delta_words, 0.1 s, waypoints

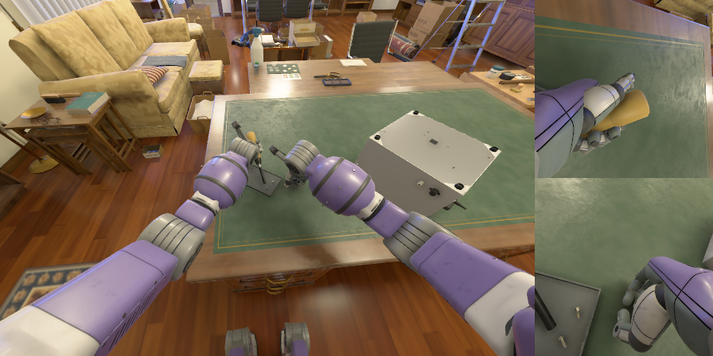R 79 535 374, -31 94 -10, 63 29 72, 2, tips 18 35 106, 18 59 108, 6 44 74, -10 41 66. L -19 479 550, 61 22 76, 57 -79 -23, 0, tips 66 -95 79, 21 -31 78, 5 -27 63, -11 -27 54. Base. Head -5 53. Camera 546, 0 79 61, 100 0 0

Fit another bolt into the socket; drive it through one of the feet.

R left 1 near 1 tipaway 0 close 1t500500500i501500499m500500500r500500500 L right 2 down 7 near 1 cw 1t498500501i500500494m500498498r500498496 B500499500
